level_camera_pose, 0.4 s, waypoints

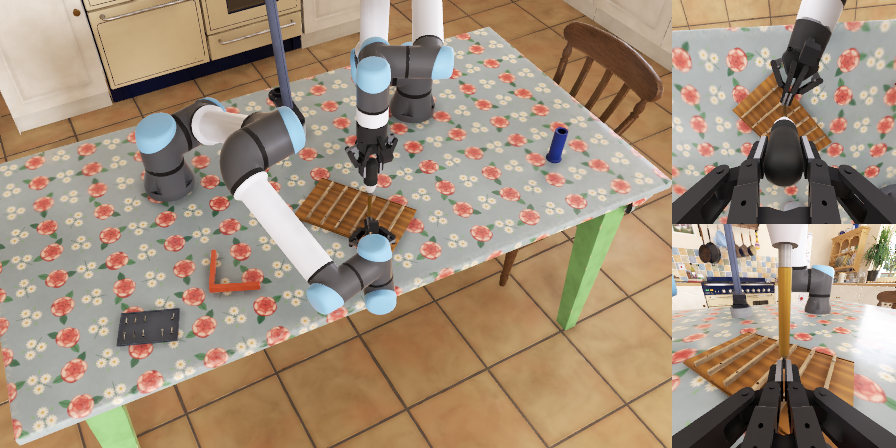R 74 1320 1217, -5 12 99, 100 -1 5, 2. L 73 1128 1241, 1 100 -1, -92 0 -38, 36. Camera 2151, -1 73 68, 100 1 0
R518830554495512599600499505002 L518782560501600499408500462036

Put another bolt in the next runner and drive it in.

R518830554495512599600499505000 L518782560500600499400500509026
